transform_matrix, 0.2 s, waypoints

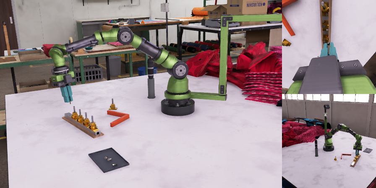R 308 -435 122, 1 15 -99, 94 -33 -4, 8. Camera 1451 398 540, -89 -36 -29, -37 93 -4
matrix: 0.330 0.944 0.013 0.308 0.932 -0.329 0.152 -0.435 0.147 -0.038 -0.988 0.122; gripper: 0.008

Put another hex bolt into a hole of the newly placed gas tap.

matrix: 0.344 0.937 0.067 0.289 0.915 -0.350 0.199 -0.447 0.210 -0.007 -0.978 0.096; gripper: 0.000
